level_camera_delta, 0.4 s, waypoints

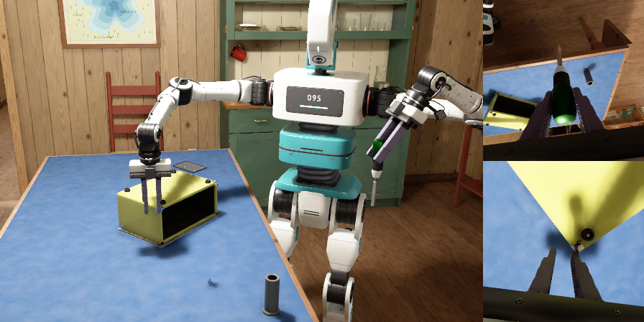R -283 680 1476, 0 100 -1, 99 0 16, 28. L 387 439 1333, -54 83 -10, 17 -1 -99, 38. Base. Camera 829, 0 33 95, 100 -1 0

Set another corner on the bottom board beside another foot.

R501496497501500500500 L500499501500500500463 B500500500
